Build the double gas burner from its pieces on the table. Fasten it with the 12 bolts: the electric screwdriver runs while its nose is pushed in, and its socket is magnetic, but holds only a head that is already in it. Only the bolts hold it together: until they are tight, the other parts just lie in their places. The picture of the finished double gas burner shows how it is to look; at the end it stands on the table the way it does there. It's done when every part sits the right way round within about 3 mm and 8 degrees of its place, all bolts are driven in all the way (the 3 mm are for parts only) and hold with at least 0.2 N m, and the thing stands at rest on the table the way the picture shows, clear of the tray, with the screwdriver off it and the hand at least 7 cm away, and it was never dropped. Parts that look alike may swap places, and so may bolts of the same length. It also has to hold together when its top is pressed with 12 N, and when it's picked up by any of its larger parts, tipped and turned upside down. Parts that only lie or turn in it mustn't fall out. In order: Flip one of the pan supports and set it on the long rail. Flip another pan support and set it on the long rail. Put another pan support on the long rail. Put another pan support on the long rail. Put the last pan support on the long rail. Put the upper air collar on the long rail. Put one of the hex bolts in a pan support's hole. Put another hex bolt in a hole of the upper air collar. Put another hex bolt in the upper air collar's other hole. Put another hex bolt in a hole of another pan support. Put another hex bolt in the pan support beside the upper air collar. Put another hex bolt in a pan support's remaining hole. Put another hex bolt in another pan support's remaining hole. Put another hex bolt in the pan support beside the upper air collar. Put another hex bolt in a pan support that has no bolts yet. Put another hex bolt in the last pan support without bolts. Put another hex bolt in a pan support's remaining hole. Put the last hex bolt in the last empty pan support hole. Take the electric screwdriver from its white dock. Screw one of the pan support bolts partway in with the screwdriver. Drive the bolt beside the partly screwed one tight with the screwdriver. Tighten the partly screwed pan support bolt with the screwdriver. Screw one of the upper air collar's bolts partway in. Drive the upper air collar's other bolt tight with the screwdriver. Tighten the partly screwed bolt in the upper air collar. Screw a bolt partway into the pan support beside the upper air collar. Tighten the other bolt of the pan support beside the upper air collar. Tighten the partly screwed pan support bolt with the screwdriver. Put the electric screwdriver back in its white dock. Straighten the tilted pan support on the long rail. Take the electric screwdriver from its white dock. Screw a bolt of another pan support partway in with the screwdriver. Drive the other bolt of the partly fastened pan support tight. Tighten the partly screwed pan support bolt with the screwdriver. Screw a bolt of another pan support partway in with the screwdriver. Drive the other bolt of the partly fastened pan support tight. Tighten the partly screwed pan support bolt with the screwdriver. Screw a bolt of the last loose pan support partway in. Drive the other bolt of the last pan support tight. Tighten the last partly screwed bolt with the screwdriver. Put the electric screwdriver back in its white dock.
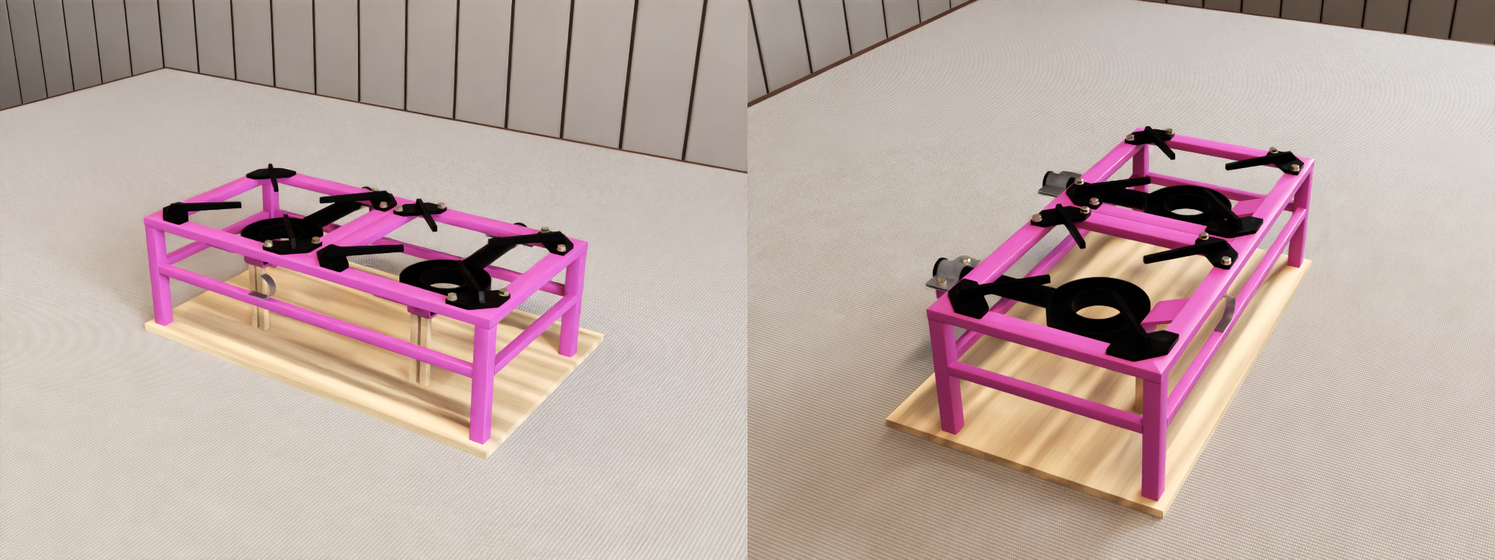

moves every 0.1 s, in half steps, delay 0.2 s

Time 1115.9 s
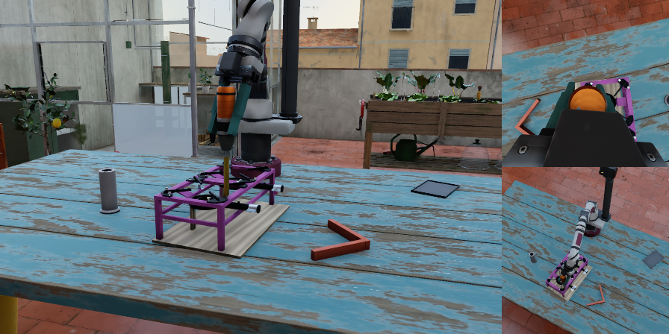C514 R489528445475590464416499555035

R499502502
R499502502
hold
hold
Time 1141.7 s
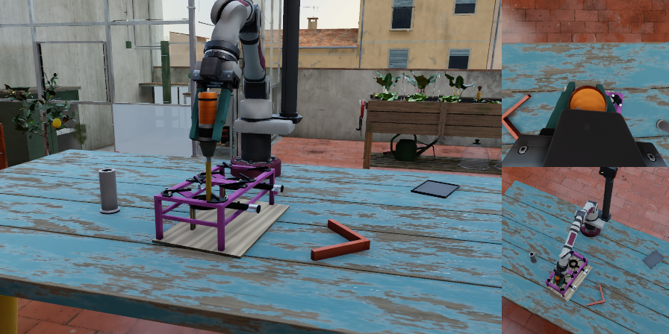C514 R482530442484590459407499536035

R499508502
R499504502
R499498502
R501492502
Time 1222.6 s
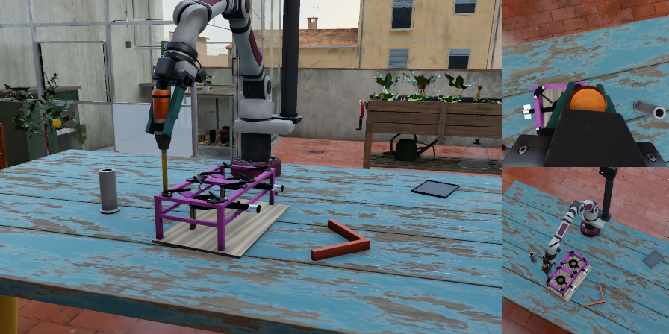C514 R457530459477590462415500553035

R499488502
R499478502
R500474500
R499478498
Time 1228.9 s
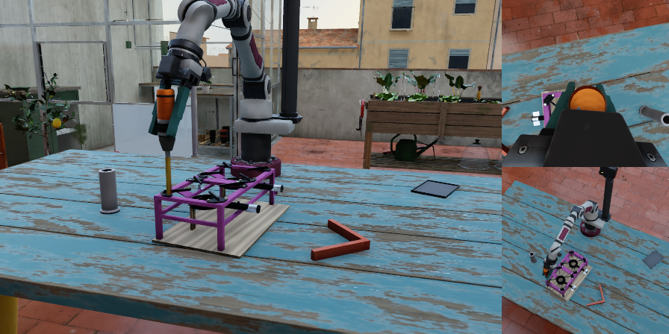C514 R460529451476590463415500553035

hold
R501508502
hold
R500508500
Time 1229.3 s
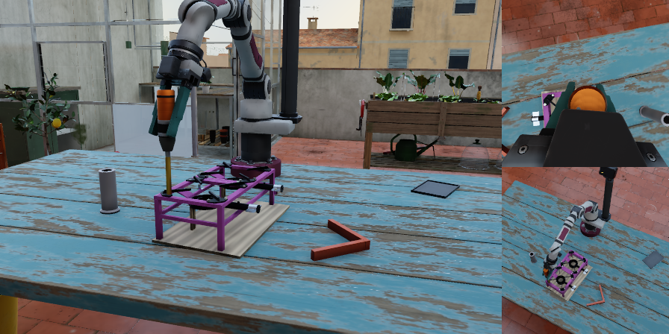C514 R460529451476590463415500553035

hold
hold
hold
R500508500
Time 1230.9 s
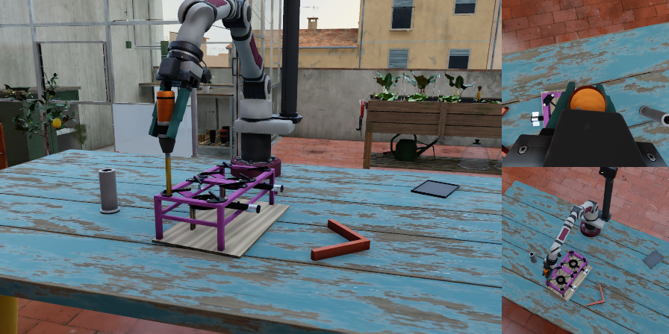C514 R460530451476590463415499553035

hold
R501508502
R501506502
R501500502
R501494502
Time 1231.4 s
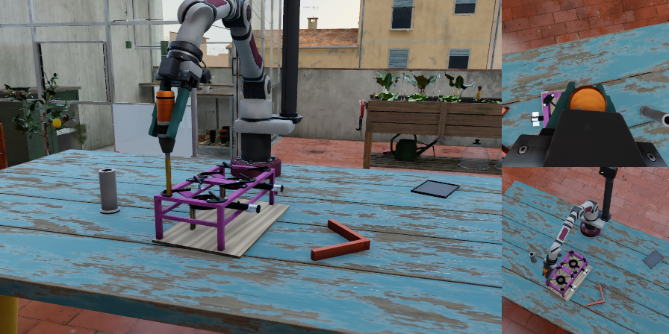C514 R460530451477590462415500553035

R501490502
R499482502
R499472502
R500472500
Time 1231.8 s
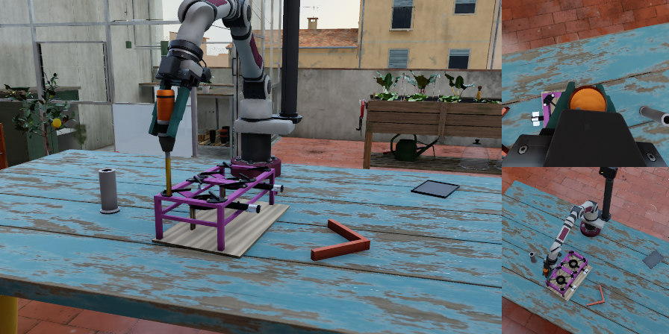C514 R460529451476590463415500553035

hold
R500494500
hold
hold
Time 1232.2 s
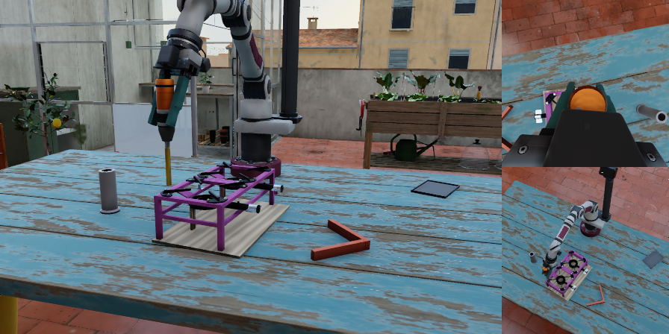C514 R460524451477590463415500553035

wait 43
R499490502
R493472506502502499500
R478466517504506499500
R449486540506512498500
R428502560508518498500
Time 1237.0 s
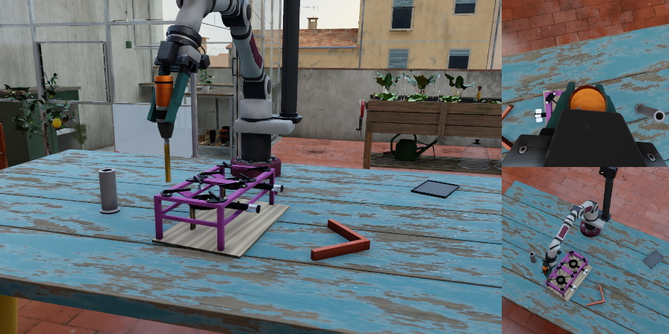C514 R459522452477590464415499553035

R420504569505522496500
R418502571501522498500
R421500575502522499500
R424500576502522501500
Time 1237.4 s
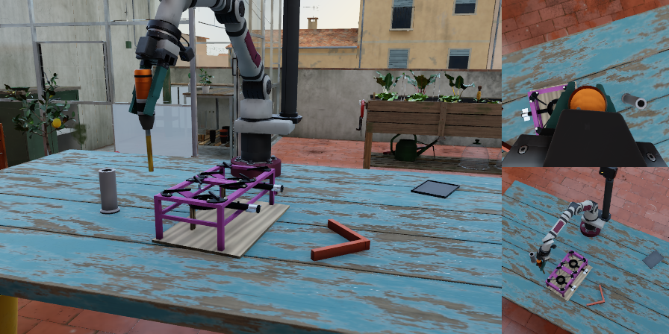C514 R445521463475592470422499563035

R426504575501522502500
R428506577501522502500
R432496576499522502500
R434492573497522505500
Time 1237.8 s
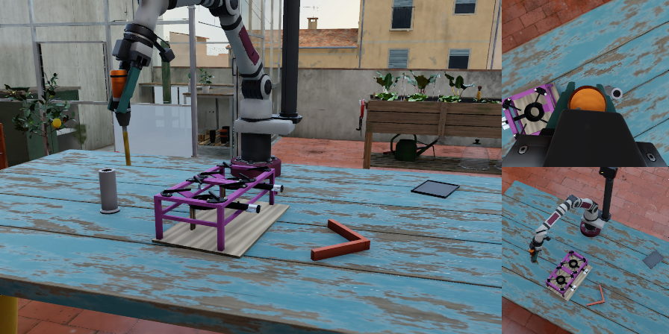C514 R429521479470592474433500575035

R436504568497520505500
R449524554499516504500
R475550530
R496568509501504502500
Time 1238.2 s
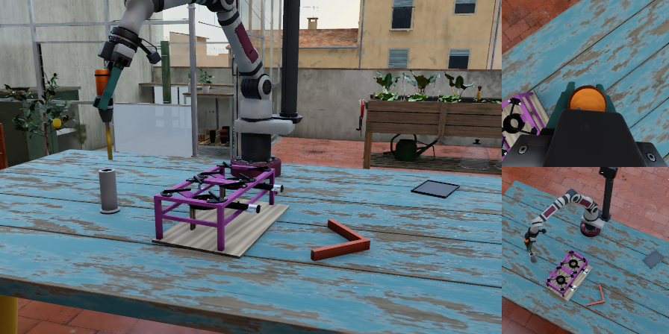C514 R414522495464591477446500584035

R504574501
R506574500
R504570501
R502560501
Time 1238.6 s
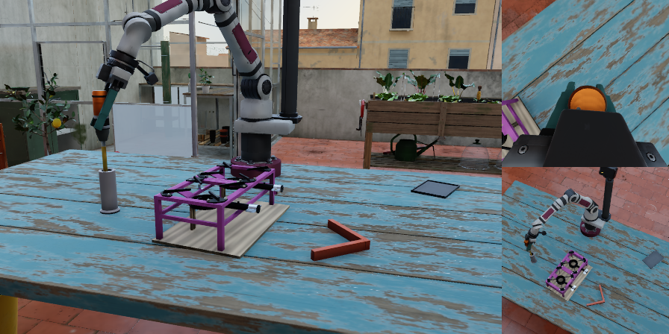C514 R411535499462590479450499586035

R502542501
R502526499
R502520499
R500518500
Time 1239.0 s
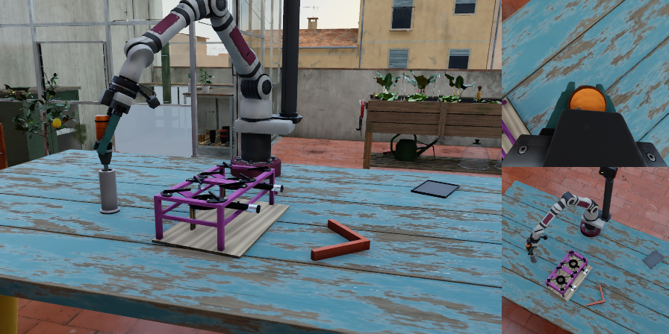C514 R411548499462590479449499586035

R501516502
R501514502
R501510502
R500506500500500500530
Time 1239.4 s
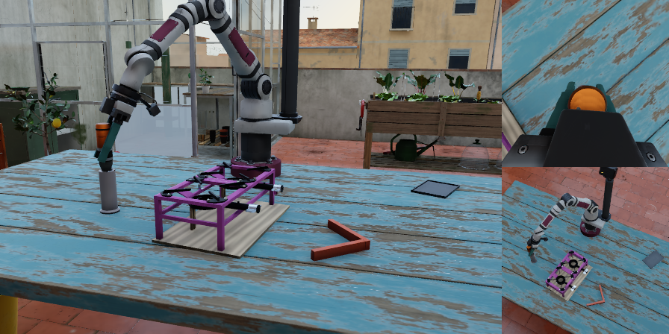C514 R411553499462590479449499586035

hold
hold
hold
hold
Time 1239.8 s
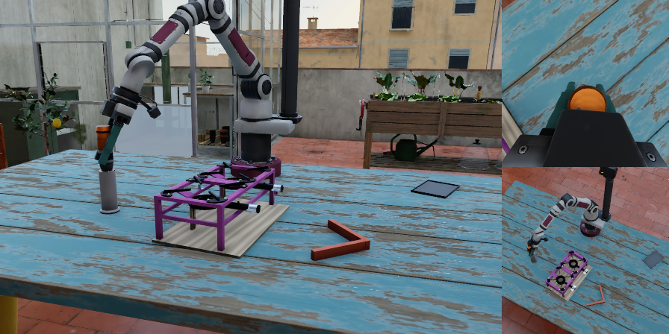C514 R412554499462590479449499586036

hold
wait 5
R502498499
R507486502
R512472507
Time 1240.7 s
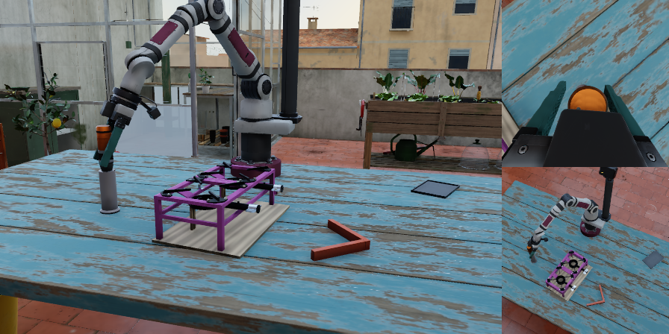C514 R411554499462590479449499586065

R520456511
R525442514
R523436516
R519436515
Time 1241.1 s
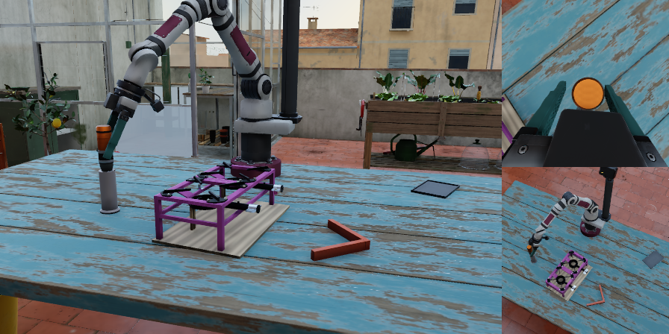C514 R414548501462590478449499586065

R513448511
R510464505
R504480501
hold
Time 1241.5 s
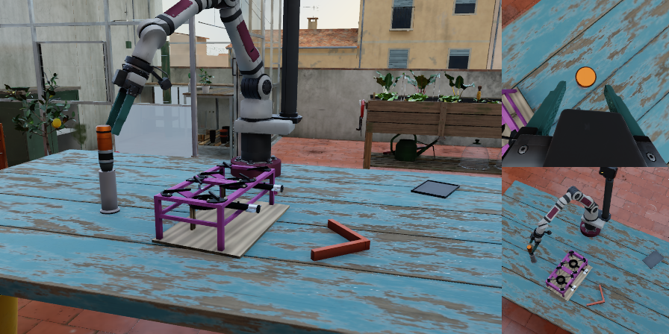C514 R419535504462590478449499586065

R500498500
hold
hold
hold
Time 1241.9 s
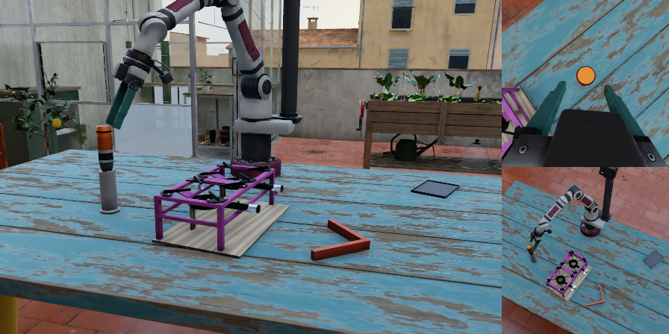C514 R419533504462590479449499586065

hold
hold
hold
hold
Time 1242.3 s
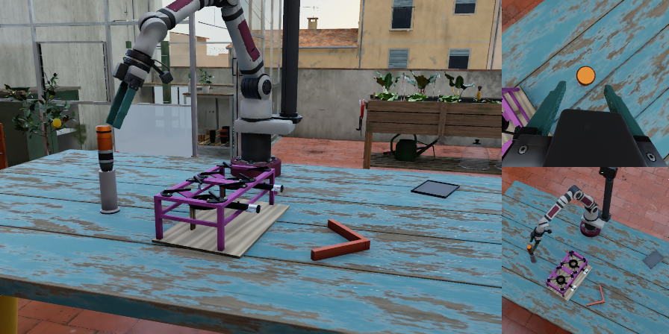C514 R419533504462590479449499586065

hold
hold
hold
hold
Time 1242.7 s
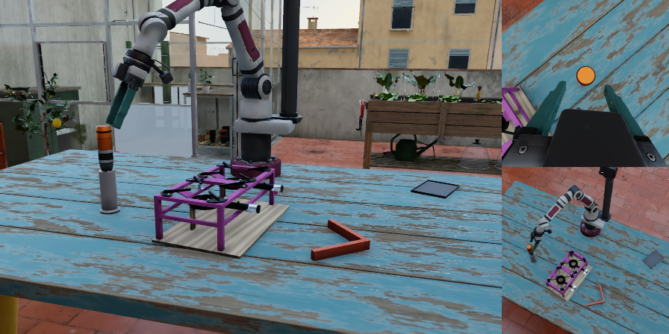C514 R419533504462590479449499586065

done
